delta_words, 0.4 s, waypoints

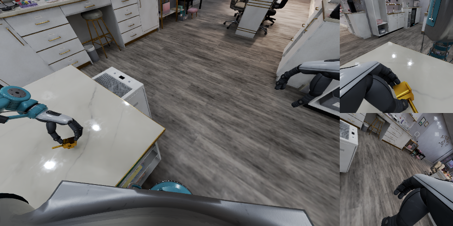R 375 260 253, 0 100 -1, -8 1 100, 59, tips 15 10 124, 21 84 125, 4 84 125. L -441 470 187, 8 81 -58, -91 -18 -37, 37, tips 15 -21 124, 21 -73 125, 4 -73 125. Base. Camera 535, 0 82 57, 100 0 0

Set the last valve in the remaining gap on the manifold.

R right 0 open 1t500500500i500500500m500500500 L left 4 up 11 away 42 tipaway 9 ccw 8 tipleft 14 close 15t502477494i499514497m500509498 B500500500
